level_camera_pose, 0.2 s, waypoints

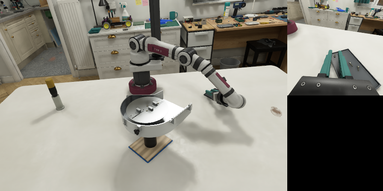R 312 581 857, -14 38 92, 99 0 15, 20. Camera 613, -5 56 83, 100 9 0
R578645464486538592599500515020

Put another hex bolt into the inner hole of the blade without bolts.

R578646464487538592599500514020
